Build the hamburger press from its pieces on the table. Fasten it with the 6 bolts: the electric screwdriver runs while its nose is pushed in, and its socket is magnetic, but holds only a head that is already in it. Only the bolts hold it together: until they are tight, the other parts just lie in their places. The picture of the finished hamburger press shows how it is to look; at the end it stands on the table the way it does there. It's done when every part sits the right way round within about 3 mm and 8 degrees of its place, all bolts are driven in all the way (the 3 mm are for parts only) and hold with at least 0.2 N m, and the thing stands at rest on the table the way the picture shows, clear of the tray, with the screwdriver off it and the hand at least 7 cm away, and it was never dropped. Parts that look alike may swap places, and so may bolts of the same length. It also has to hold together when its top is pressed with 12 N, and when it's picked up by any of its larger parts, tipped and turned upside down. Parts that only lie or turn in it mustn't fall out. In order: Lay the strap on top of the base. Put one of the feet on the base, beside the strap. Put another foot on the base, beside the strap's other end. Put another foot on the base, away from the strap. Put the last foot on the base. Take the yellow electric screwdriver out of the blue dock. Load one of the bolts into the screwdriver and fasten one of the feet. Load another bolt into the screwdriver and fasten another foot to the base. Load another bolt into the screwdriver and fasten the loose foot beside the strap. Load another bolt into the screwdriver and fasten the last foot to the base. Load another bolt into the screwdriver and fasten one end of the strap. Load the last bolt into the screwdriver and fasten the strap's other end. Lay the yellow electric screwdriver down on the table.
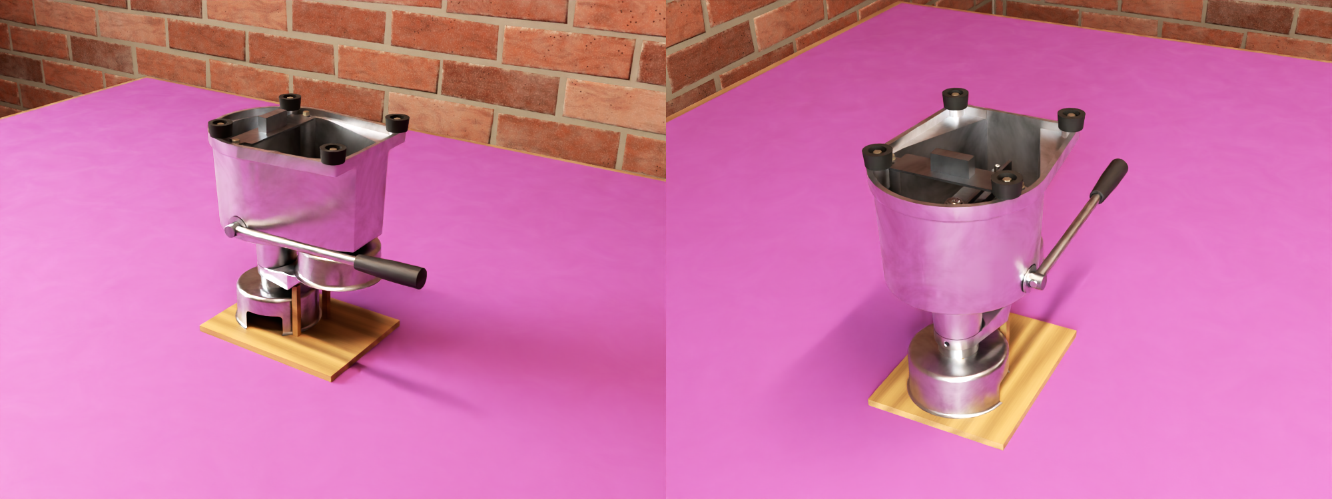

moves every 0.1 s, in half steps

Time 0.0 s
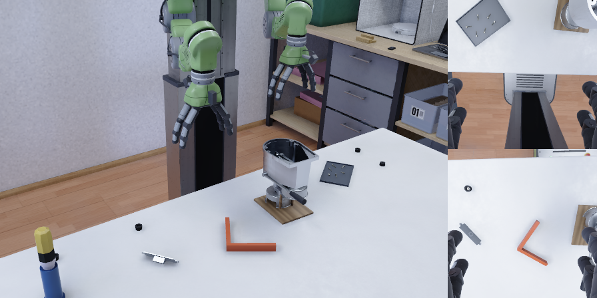C527 R486640548500600500583500556126t518426647i518574647m482574647r482426647e471605617 L556636625500600500417500444126t518574647i518426647m482426647r482574647e548601697

R499498503 L499500503
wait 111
B501497500
B503487500
B506473500
B508461500
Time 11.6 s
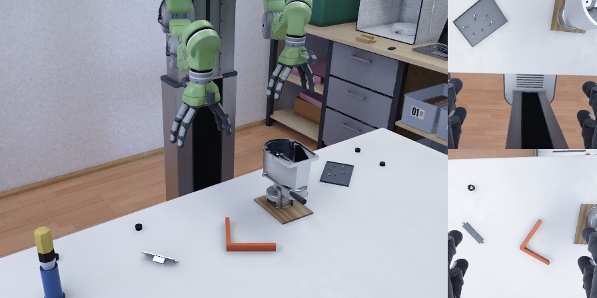C527 R484639545499600500583501556126t518426647i518574647m482574647r482426647e467605613 L554636622499600499418499443126t518574647i518426647m482426647r482574647e545601693

B509457500
B508461500
B506472500
B503487500
hold
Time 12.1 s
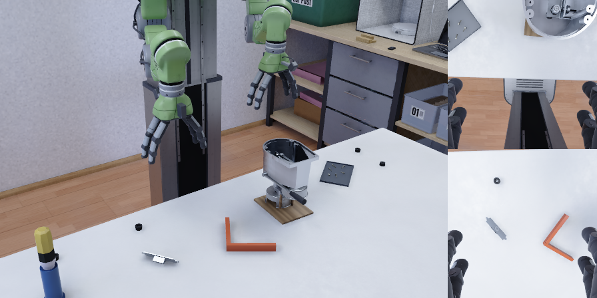C527 R469641529501600501583499556126t518426647i518574647m482574647r482426647e455605601 L538636606501600501417501444126t518574647i518426647m482426647r482574647e533601681

hold
hold
hold
hold
hold
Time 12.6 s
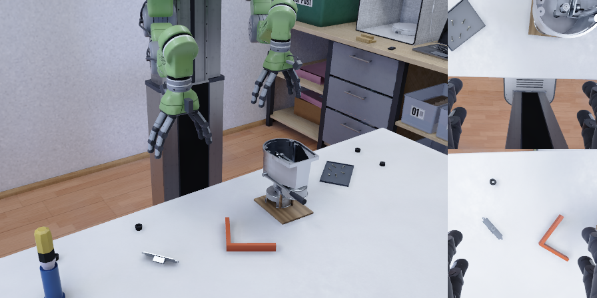C527 R472639532500600500583500556126t518426647i518574647m482574647r482426647e456605602 L541636609500600500417500443126t518574647i518426647m482426647r482574647e533601681

hold
hold
hold
hold
hold
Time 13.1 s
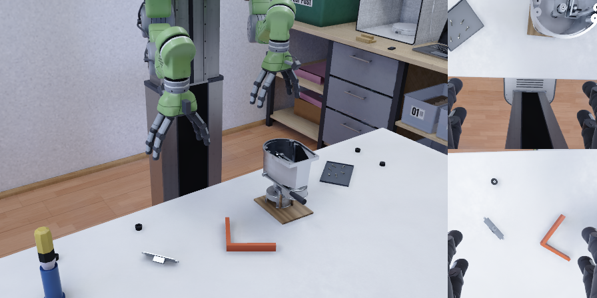C527 R471640532500600500583500556126t518426647i518574647m482574647r482426647e456605601 L541636609500600500417500443126t518574647i518426647m482426647r482574647e533601681

hold
hold
hold
hold
hold
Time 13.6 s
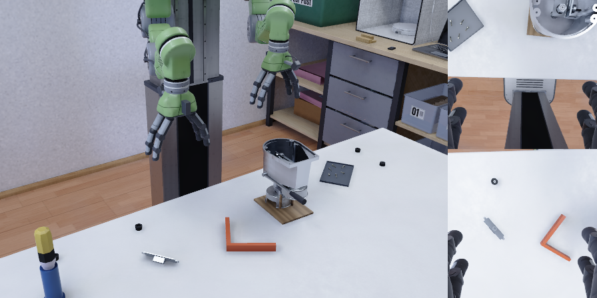C527 R471640531500600500583500556126t518426647i518574647m482574647r482426647e456605601 L540636609500600500417500444126t518574647i518426647m482426647r482574647e533601681

hold
hold
hold
hold
hold
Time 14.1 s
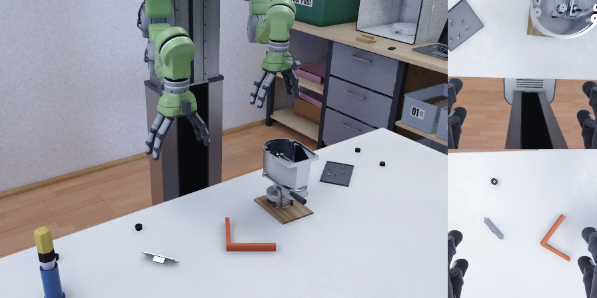C527 R471640532500600500583500556126t518426647i518574647m482574647r482426647e456605601 L540636609500600500417500443126t518574647i518426647m482426647r482574647e533601681

hold
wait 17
R500502500499498503500t500505500i500495500m500495500r500505500
R498506496497494508500t500511500i500489500m500489500r500511500
R500512491496486515500t500512500i500489500m500489500r500511500e507500497
R503520483494480525500t500510500i500489500m500489500r500511500e512496497
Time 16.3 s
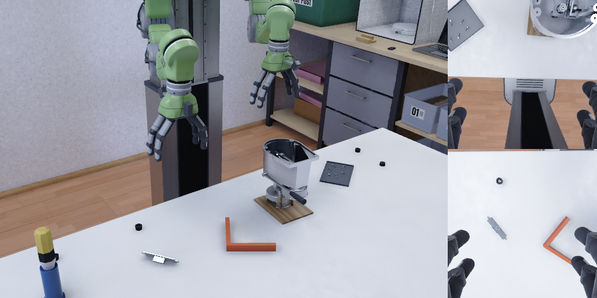C527 R471641530494600499580505560112t518436647i518564647m482564647r482436647e457605601 L540636609500600500417500444126t518574647i518426647m482426647r482574647e533601681

R503526474489474534500t500507500i500489500m500489500r500511500
R505532469486466542500t500505500i500489500m500489500r500511500
R508532465485462544500t500505500i500489500m500489500r500511500
R513532465483462545500t500506500i500489500m500489500r500511500
R515530466482464546500t500507499i500489495m500489495r500511495
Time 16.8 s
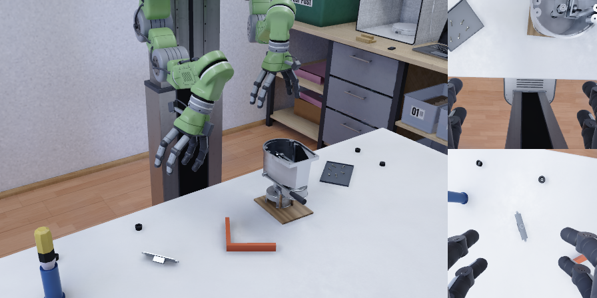C527 R471649521462591482551537577087t518446647i518549647m482549647r482451647e462609600 L541636609500600500417500444126t518574647i518426647m482426647r482574647e533601681

R515530466481464544500t500508500i500489491m500489491r500511491
R514530467479462545500t500509499i500488485m500488485r500512485
R510530469479462545500t500509496i500489488m500489488r500511488
R506530471481462544500t500509492i500489492m500489492r500511492
R504530470481462544500t500509489i500497497m500497497r500504497
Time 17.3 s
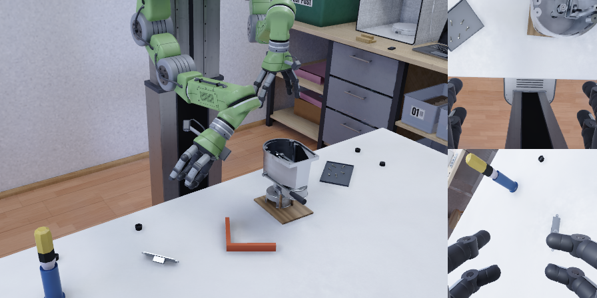C527 R474657511440565453504562579055t518459643i518530632m482530632r482470632e465616602 L541636609500600500417500444126t518574647i518426647m482426647r482574647e533601681

R501530469481460544500t500512488i500497499m500497499r500503499
R497528466483458543500t500510491i500498499m500498499r500502499
R496530462484456541500t500508496i500499500m500499500r500501500
R495532460487454539500t500500504i500491497m500491497r500510497
R492534459493452536500t500508501i500480491m500480491r500521491
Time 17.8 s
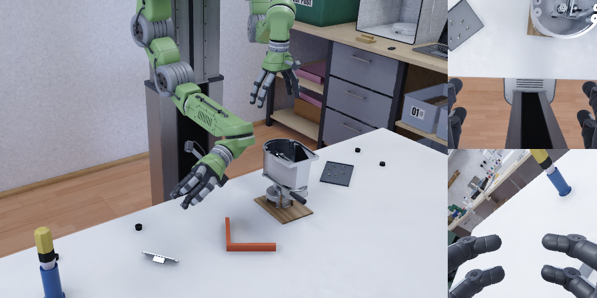C527 R474664500445533424453563562038t518472632i518526630m482526630r482474630e462622606 L541636609500600500417500444126t518574647i518426647m482426647r482574647e533601681

R491538458495448533500t500498500i500500501m500500501r500500501
R493540457500446529500t500502496r500493502
R492544459504444527500i500511505m500511505r500488505
R491542462507444525500
R491540467512442521500i500502500m500502500
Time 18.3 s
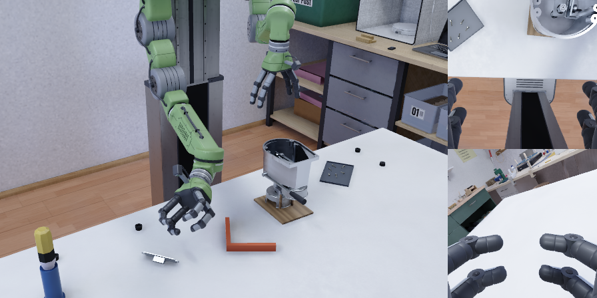C527 R473674488479524405416545531035t518474630i518525631m482525631r482475631e457626609 L540636609500600500417500443126t518574647i518426647m482426647r482574647e533601681

R490532474513442518500
R489526481514442516500
R486520489514442516500
R483512497515442517500
R481508507516442519500
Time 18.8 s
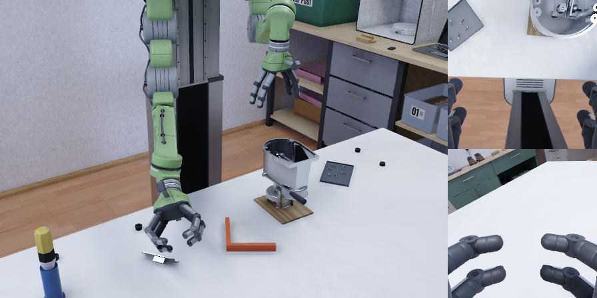C527 R472681483523536410405529488036t518474630i518526631m482526631r482474631e453625608 L540636609500600500417500443126t518574647i518426647m482426647r482574647e533601681

R479506516516444519500
R478506523516446521500
R476508529516446526500
R476510533518448529500
R476516538521450532500
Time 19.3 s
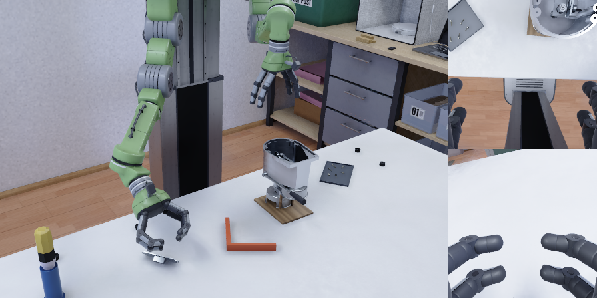C527 R468685489551556435417514447036t518474630i518526631m482526631r482474631e449621601 L540636609500600500417500444126t518574647i518426647m482426647r482574647e533601681

R479520536524454533500
R483522534525456535500
R486522531525458539500
R490522527526460541500
R497520521525464544500
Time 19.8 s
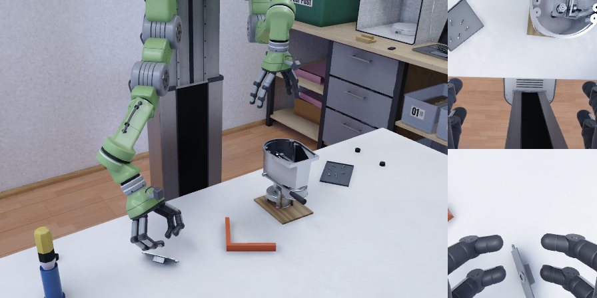C527 R464692498548583470440505420036t518474630i518526631m482526631r482474631e447616590 L540636609500600500417500444126t518574647i518426647m482426647r482574647e533601681

R500514515524464546500
R503508512520468544500
R505504506517474541500
R505502506511480533500e523494474
R503498503506484523500
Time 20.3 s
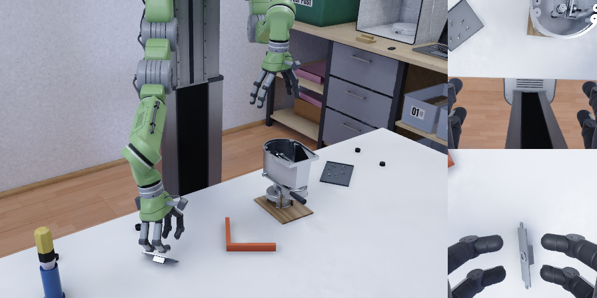C527 R464695501519598493462501408036t518474630i518526631m482526631r482474631e452612580 L540636609500600500417500443126t518574647i518426647m482426647r482574647e533601681

R502498504504490514500
hold
R501498502
hold
hold
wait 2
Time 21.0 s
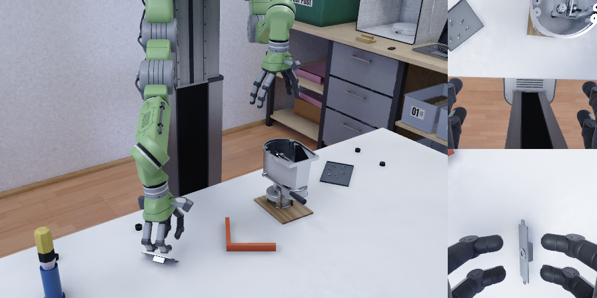C527 R464695501513599496466501406036t518474630i518526631m482526631r482474631e453611578 L540636609500600500417500444126t518574647i518426647m482426647r482574647e533601681

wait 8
R497502503501500502500
R492514506502500508500
R486526509503500512500
R482540513506500517500
R482542513506500517500
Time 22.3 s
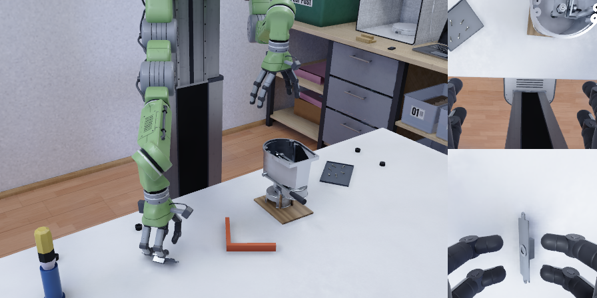C527 R461700502506600499466501406036t518474630i518526631m482526631r482474631e454612576 L540636609500600500417500444126t518574647i518426647m482426647r482574647e533601681

R490540511503498512500
R498526510
R501514513499500503500
R502504514
R505498515
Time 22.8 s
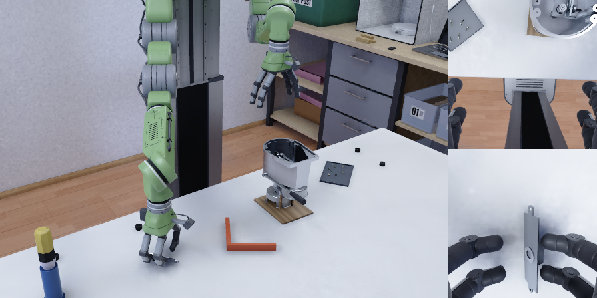C527 R460707505500600500466500406036t518474630i518526631m482526631r482474631e455613576 L540636609500600500417500444126t518574647i518426647m482426647r482574647e533601681

R507492515
R505492515
R505494515
R506496517
R506496517
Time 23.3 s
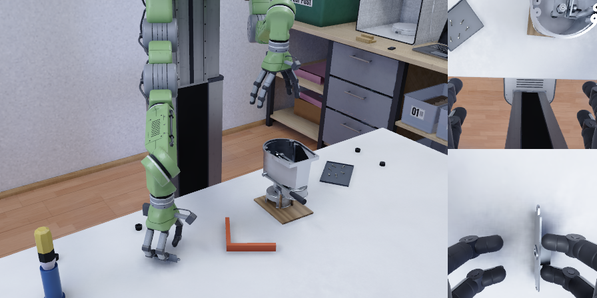C527 R462706509500600500466500406036t518474630i518526631m482526631r482474631e455614581 L540636609500600500417500443126t518574647i518426647m482426647r482574647e533601681

R506496517
R505496515
R505496515
R505498515
R506498517
